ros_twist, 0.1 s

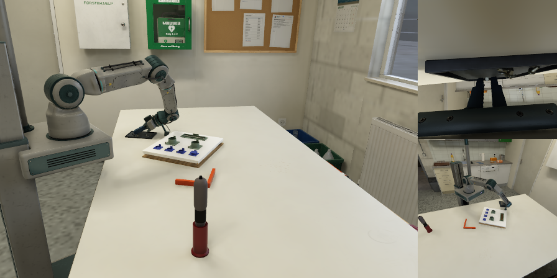R 478 300 18, -64 60 -49, -68 -73 0, 12. Base. Camera -253 -1186 569, 60 72 -34, 77 -64 2

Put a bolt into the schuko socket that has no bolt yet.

twist: {linear: {x: 0.000, y: 0.000, z: 0.000}, angular: {x: 0.00, y: 0.00, z: 0.00}}
gripper: {position: 0.000}
cmd_vel: {linear: {x: 0.000, y: 0.000}, angular: {z: 0.00}}
